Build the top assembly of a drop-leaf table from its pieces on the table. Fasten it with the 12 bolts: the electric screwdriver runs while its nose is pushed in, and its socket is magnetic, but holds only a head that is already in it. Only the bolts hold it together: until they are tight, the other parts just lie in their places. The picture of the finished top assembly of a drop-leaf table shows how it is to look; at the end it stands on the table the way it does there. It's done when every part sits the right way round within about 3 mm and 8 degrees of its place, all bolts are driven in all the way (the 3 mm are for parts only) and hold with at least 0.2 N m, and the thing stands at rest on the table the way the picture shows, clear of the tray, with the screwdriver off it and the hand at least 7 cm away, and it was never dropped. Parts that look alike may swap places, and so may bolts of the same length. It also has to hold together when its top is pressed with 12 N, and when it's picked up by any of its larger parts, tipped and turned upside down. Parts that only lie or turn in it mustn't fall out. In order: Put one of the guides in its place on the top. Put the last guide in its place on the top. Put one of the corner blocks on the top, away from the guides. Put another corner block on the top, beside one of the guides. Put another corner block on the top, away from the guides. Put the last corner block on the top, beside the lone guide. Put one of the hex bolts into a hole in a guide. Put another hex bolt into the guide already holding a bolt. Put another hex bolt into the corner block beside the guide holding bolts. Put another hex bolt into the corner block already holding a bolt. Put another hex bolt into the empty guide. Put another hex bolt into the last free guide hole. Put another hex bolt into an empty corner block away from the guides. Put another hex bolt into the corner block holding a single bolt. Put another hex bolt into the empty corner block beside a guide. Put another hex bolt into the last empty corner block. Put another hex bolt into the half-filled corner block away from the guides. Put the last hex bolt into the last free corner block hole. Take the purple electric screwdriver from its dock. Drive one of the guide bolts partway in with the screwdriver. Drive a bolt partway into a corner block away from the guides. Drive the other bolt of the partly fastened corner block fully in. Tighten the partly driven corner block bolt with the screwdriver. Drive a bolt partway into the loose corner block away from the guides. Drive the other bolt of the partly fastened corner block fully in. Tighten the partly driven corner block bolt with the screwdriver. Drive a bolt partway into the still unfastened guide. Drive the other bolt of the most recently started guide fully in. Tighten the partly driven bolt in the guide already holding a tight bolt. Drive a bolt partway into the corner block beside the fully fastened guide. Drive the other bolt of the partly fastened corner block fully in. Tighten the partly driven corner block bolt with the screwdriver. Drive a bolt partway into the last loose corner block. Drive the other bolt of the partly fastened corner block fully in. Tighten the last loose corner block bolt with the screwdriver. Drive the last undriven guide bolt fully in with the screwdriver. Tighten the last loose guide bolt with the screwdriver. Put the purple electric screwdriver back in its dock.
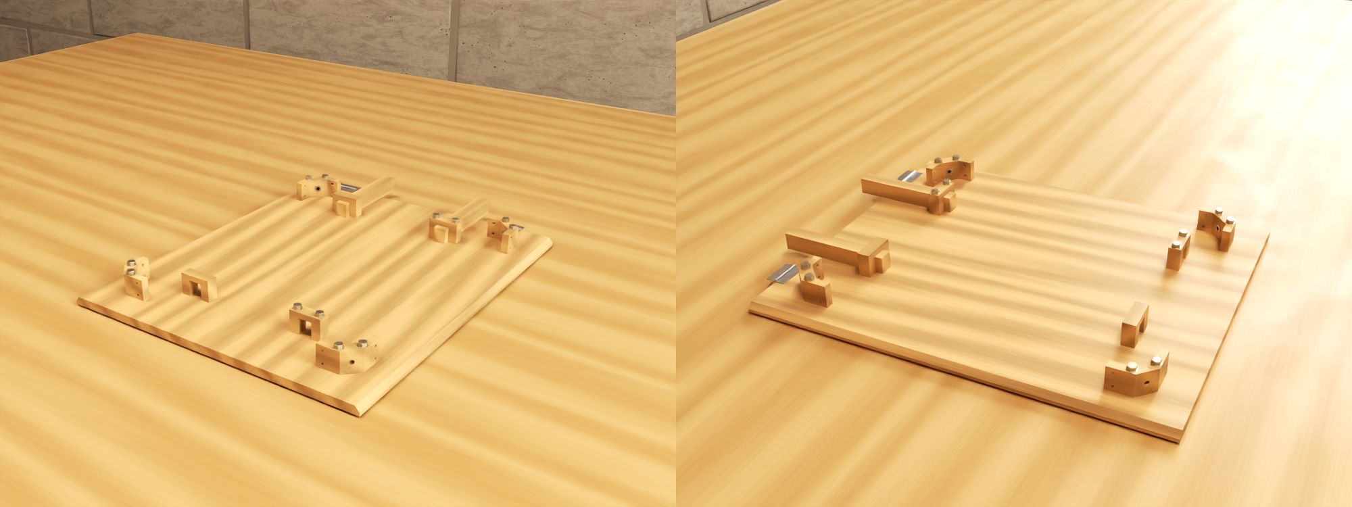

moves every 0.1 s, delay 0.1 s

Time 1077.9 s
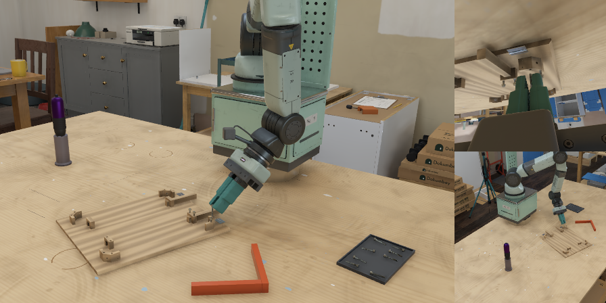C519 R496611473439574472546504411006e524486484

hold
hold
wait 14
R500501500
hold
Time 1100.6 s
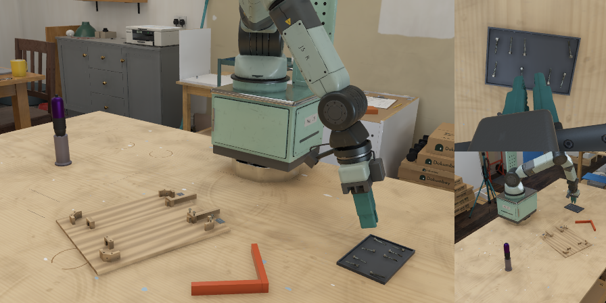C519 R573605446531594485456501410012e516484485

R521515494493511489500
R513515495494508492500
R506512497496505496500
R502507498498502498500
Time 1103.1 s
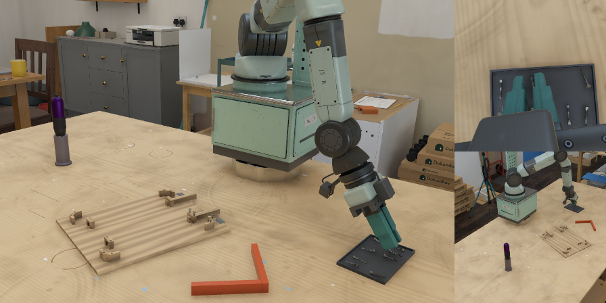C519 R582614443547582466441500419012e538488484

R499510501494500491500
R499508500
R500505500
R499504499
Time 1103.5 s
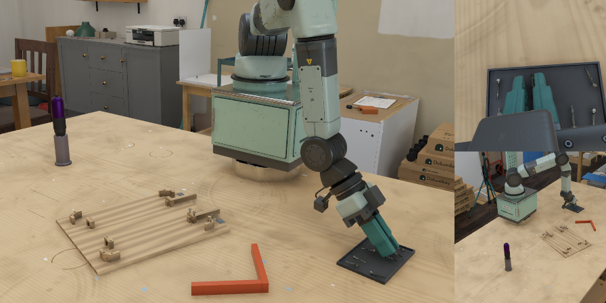C519 R582618443554574461442500419012e537494481

hold
hold
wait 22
R500501500
hold
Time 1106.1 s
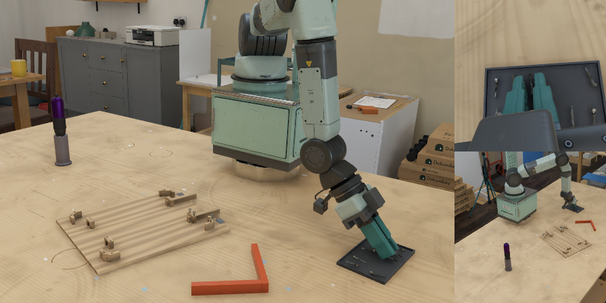C519 R582618443554574461441500419012e537495480

R500502500
hold
R500501500
R500501500
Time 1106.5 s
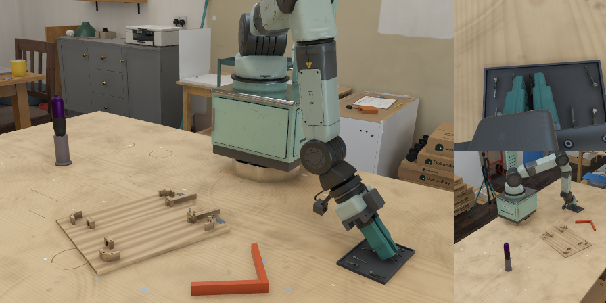C519 R582619443554574461441500419012e537496480

hold
hold
hold
hold
R500501500500501500488
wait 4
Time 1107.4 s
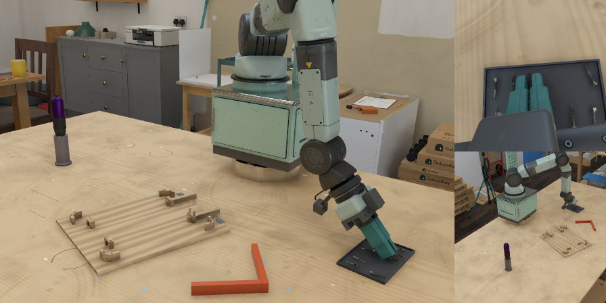C519 R582619443554574460441500419006e537496480

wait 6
Re475505496
hold
hold
hold
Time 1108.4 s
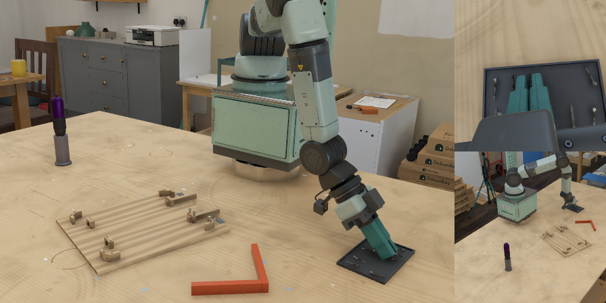C519 R582619443554574460440500420006e531497479

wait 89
R500500500
R500495500
R499488500
R492477500501499502500
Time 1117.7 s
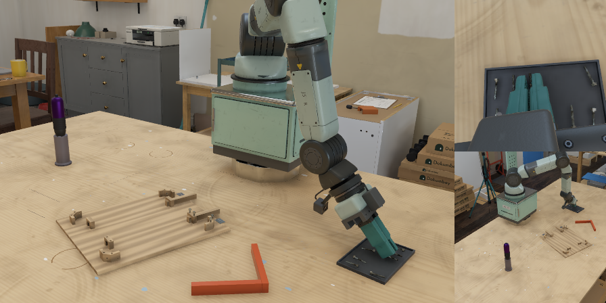C519 R582618443554574460441500419006e531496479

R483470500502498503500
R471469500504497506500
R462475501507496509500
R458482501508495512500
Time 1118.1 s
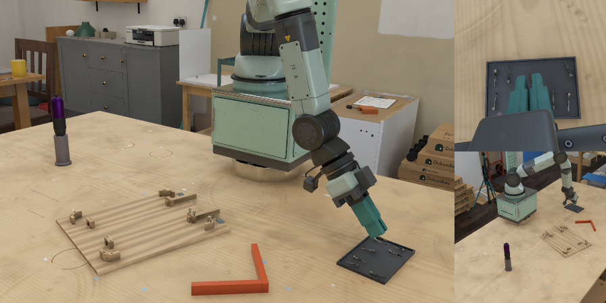C519 R573606443550579465443499418006e523486484

R455486500508495513500
R454489499508495513500
R452490499508495513500
R450491500508494514500
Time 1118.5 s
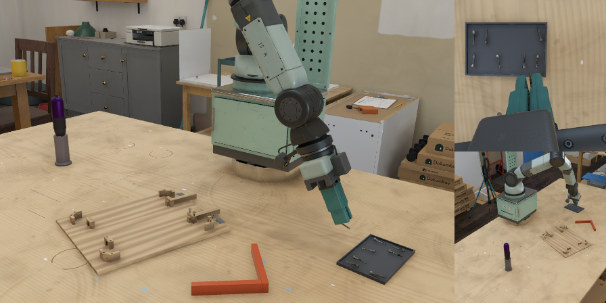C519 R555601443537590477449499414006e500482490

R450494501508494515500
R451497501508494515500
R451497501507494515500
R450497501507494516500
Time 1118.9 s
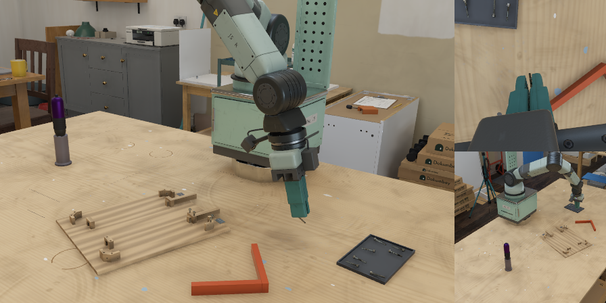C519 R534598444519598490457499410006e485485495

R450498501506495516500
R451499502506495516500
R451500502506494516500
R450500501506494516500
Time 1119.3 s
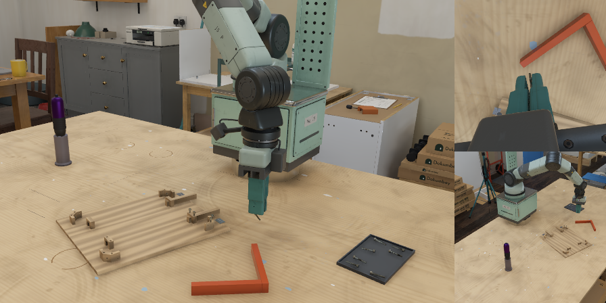C519 R514597445497600500464499407006e484483496

R451500501505494516500
R450501500505494517500
R452502501504494517500
R452503501504495517500e503506495
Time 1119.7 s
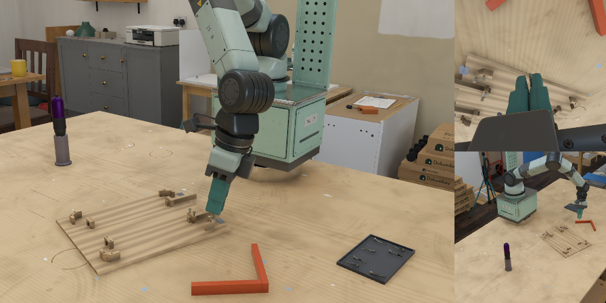C519 R494597445475597506472499404006e486483495

R451503501504495516500
R452505501503494516500
R451507501503494517500
R453509502502494517500
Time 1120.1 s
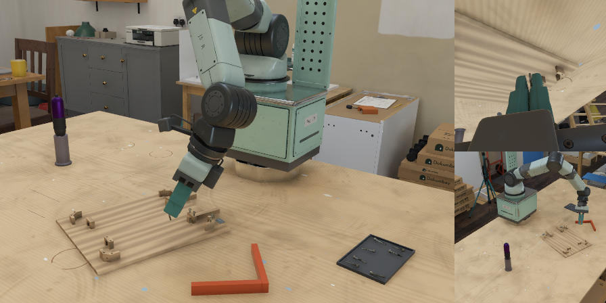C519 R473599446453588508481499402006e487486493

R456511502502495515500
R464513502501495513500
R474514501501496510500
R486512500501498507500
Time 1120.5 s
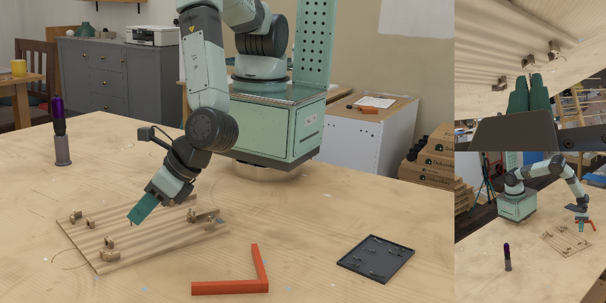C519 R457604447436577507488499401006e488491490

R493509501
R498505500500499501500
hold
hold
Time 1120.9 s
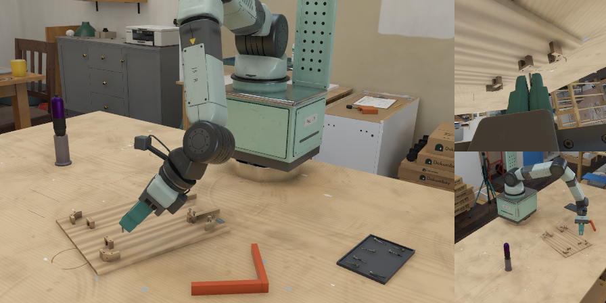C519 R454607447432573506489499401006e489495488

hold
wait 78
R496500501
R491500502
R486503502501499500500
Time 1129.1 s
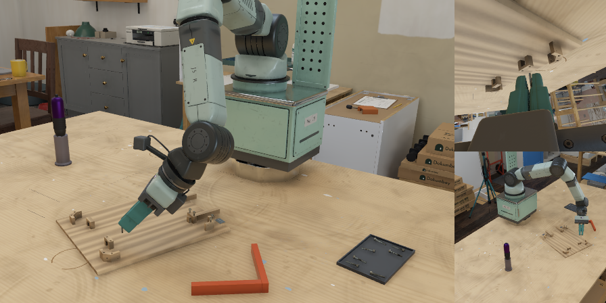C519 R453607447432574506489499401006e489495488

R483507502e489508502
R487509502501499500500
R494508501
R499506500
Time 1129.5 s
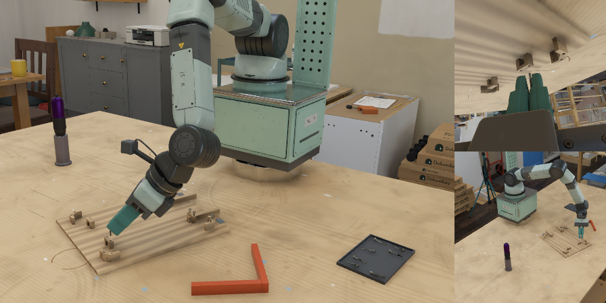C519 R448609448433574506491500400006e485497489

R500504500
R500501499
hold
hold
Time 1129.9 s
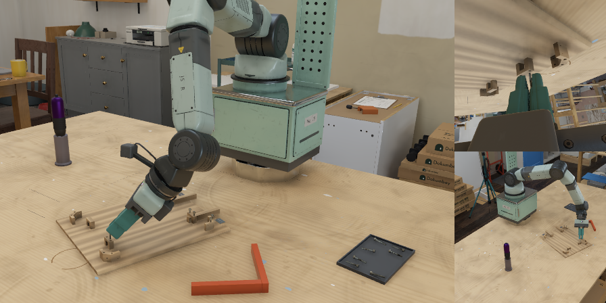C519 R447611448432573506491500400006e485499488

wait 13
R500501500
hold
R500502500
hold
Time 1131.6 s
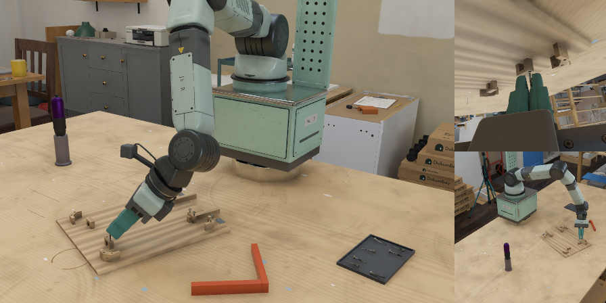C519 R447611448432573506491500400006e485499488

hold
R500501500
hold
R500501500
R500501500
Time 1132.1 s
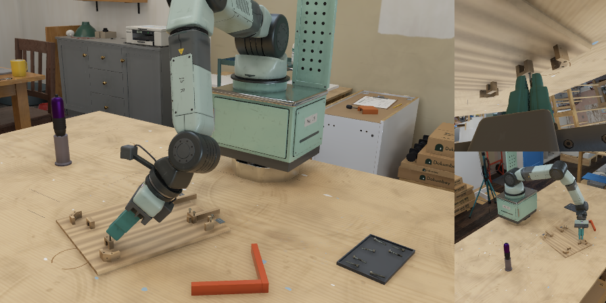C519 R447612448432573506491500400006e485500488

R500502500
hold
hold
R500501500
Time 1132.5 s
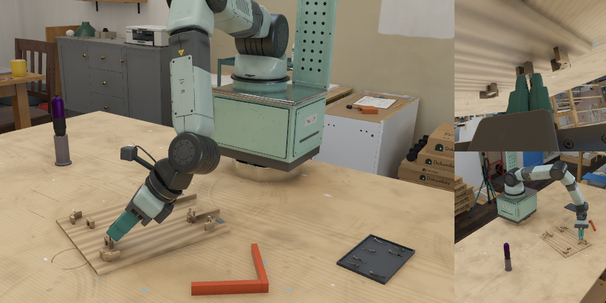C519 R447612448432573506491500400006e485500488

hold
hold
hold
hold
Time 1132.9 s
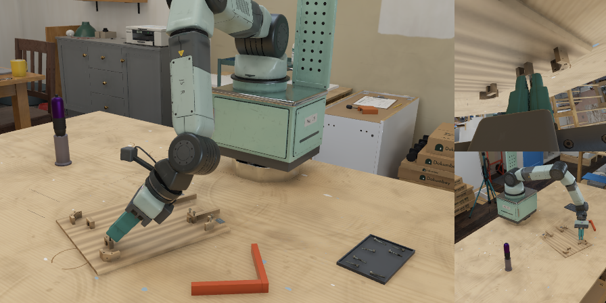C519 R447612448432573506491500400006e485500488

hold
Re529494489
hold
hold
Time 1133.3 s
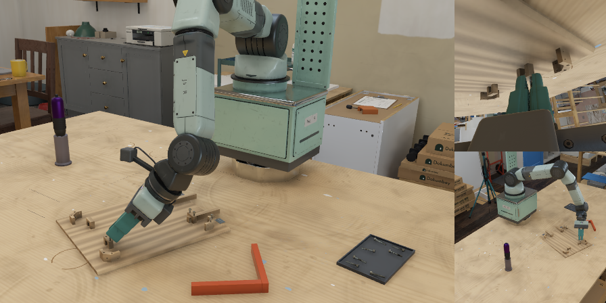C519 R447613448432573506491500400006e489500486

R499500502
hold
hold
hold
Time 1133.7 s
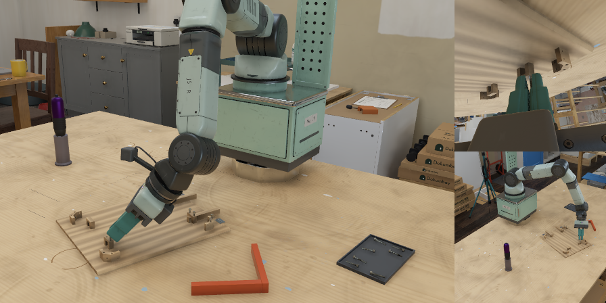C519 R447612448432574506491500400006e493499485

hold
hold
hold
hold
hold
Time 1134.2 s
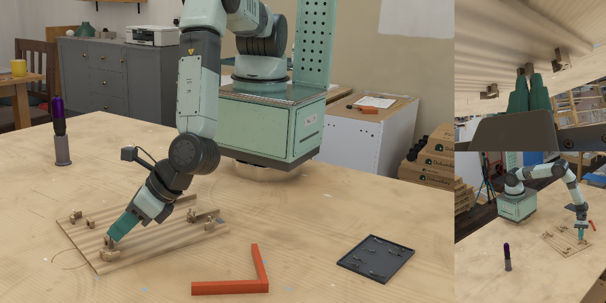C519 R447612448432573506491500400006e493499485

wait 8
R500501500
R500502499
R500503499
R500503500
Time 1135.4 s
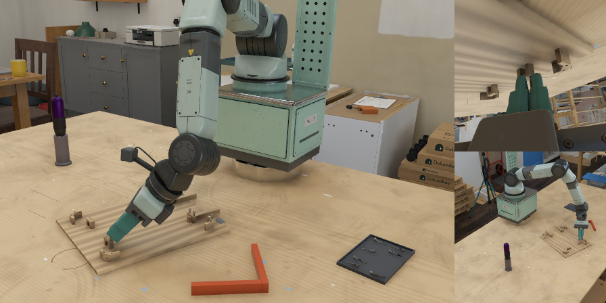C519 R447613448432573506491500400006e493499485

R500503500
R500503500
R500503500
R500503500
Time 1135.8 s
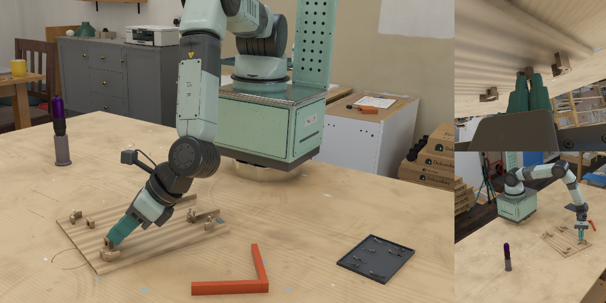C519 R447614448432573506491500400006e493500484

R500503500
R500502500500500500515
R499501500500500500504
hold
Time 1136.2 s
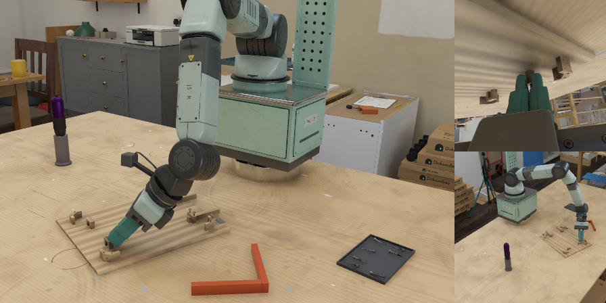C519 R447615448432573506491500400006e493501484

R500500500
hold
hold
hold
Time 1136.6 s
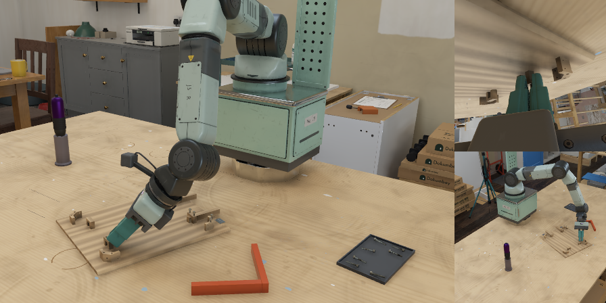C519 R447615448432573506491500400006e493501484

hold
hold
hold
hold
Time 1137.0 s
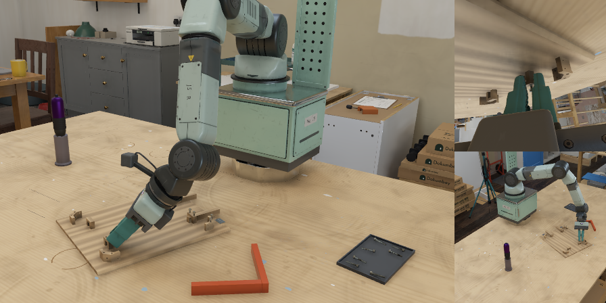C519 R447615448432573506491500400010e493501484

hold
hold
hold
hold
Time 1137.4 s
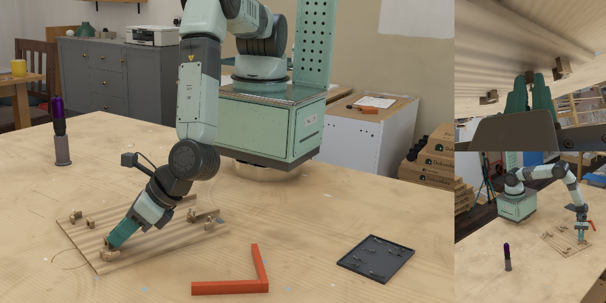C519 R447615448432573506491500400010e493501484

hold
hold
hold
hold
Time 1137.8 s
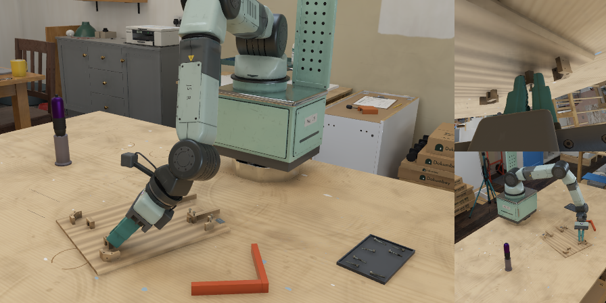C519 R447615448432573506491500400010e493501484

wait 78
R500499500
R500494500
R501487500500500500505
R513482500500501498500
R528481500500502495500
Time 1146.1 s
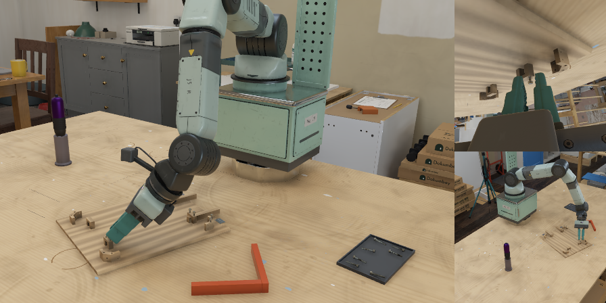C519 R448612448433574506491500400015e493499485

R542483498499504491497
R548487498498507487500
R551492498498508485500
R552495498498509484500
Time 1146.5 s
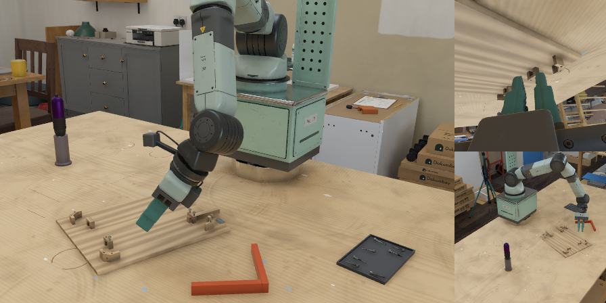C519 R465605447444582509484500401012e495490487

R555496497497509483500e495491507
R555495497496509483500
R554496497495509483500
R556497497495509483500
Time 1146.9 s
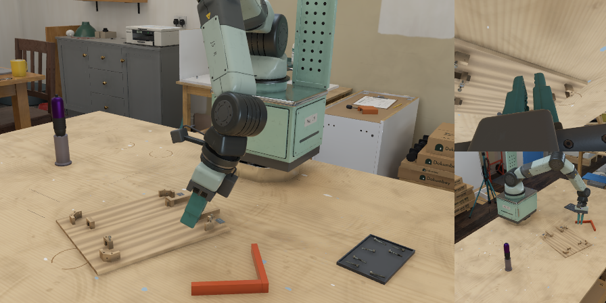C519 R487603446466593510472500404012e495486490

R553498497495508484500
R554498497494508484500
R554499498493509484500
R554499497493509484500
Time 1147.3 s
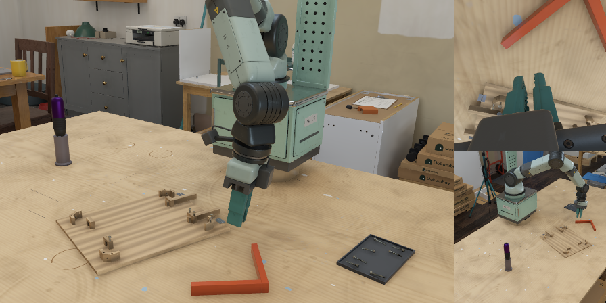C519 R509602444488599505461499408012e495483491

R553500497493509484500e498500501
R552500498492508484500
R552501498491508485500
R553502497491508485500
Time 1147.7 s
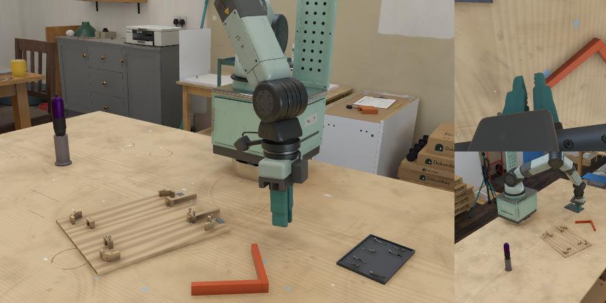C519 R531602443510599494449499414012e495483491

R552504498491509485500
R551505499491509486500
R550509499490508486500
R546513498490508487500
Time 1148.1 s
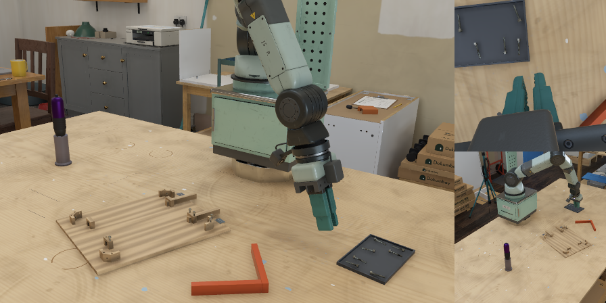C519 R553604442528594478439500421012e505481489

R536516499492507489500
R525516499493505492500
R513514499495503495500
R505509499
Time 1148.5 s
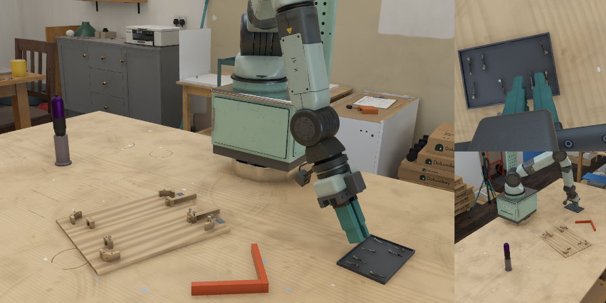C519 R566611441538586466432500426012e526483485

R501505499499501500500
R500502500
hold
R499500500
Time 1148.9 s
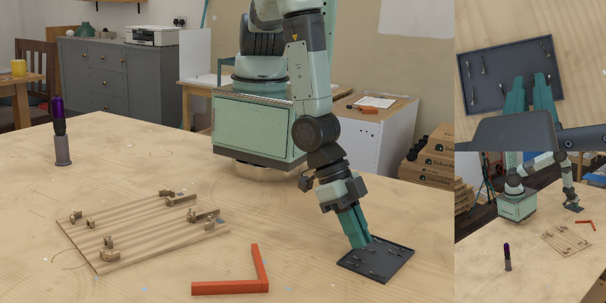C519 R567612441538585464431500427012e530485484

hold
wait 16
R500502500498500498500
R500504500496500495500
R499508501494500493500
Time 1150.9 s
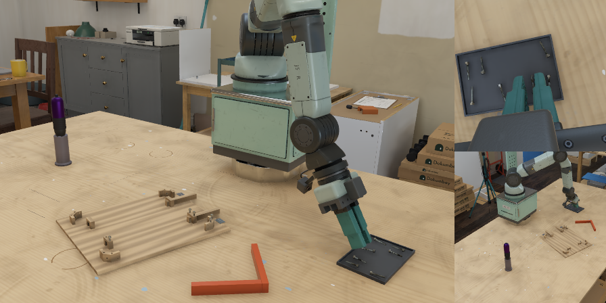C519 R567613441540584462431500427012e530486484

R499511501492500491500
R499512501492500492500
R498510501495500495500
R500506501
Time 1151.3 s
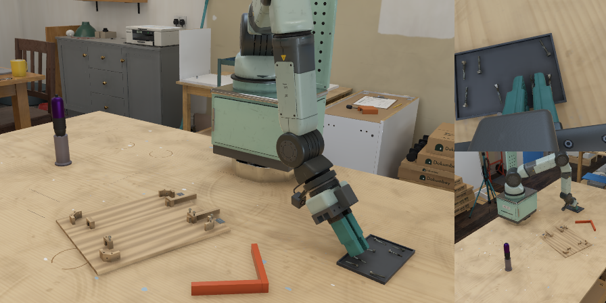C519 R567617441548575454432500427012e527492481

R500502500
R500501500
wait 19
R500501500
hold
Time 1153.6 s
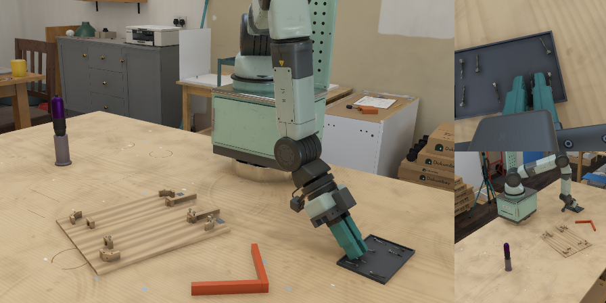C519 R566618442549574454432500427012e527495480

R500501500
R500501500
R500502500
hold
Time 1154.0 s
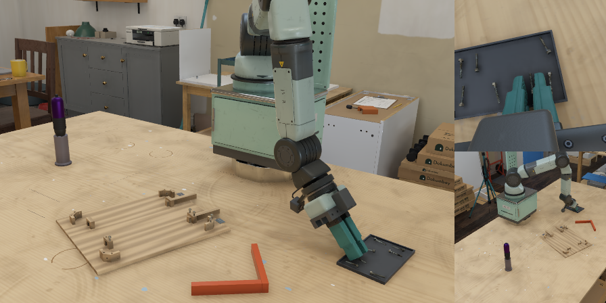C519 R566619442549574454432500427012e527495480

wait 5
R500501500500500500488
hold
hold
hold
hold
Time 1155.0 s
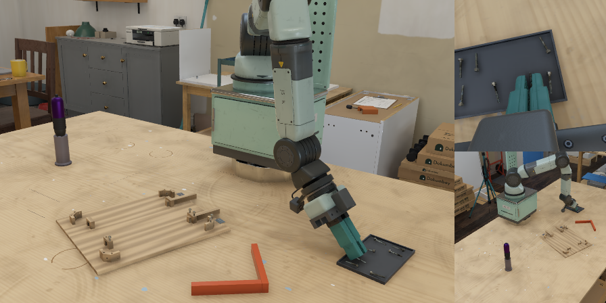C519 R566619442549574454432500427006e527495480

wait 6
Re478504499
hold
hold
hold
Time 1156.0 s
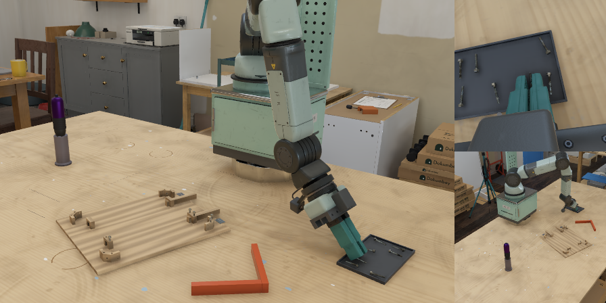C519 R566619442549574454432500427006e521496479

R500501500
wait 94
R500498500
R500491500
R497482500501502501500
R490474502502507502500
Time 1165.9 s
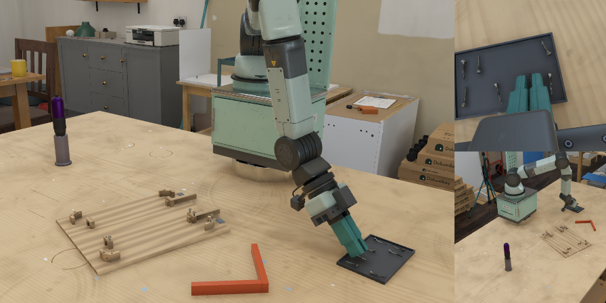C519 R566616442549574454431500427006e521495480

R486473504503512503500
R483478504504516503500
R483486504505517503500
R482490504505519504500
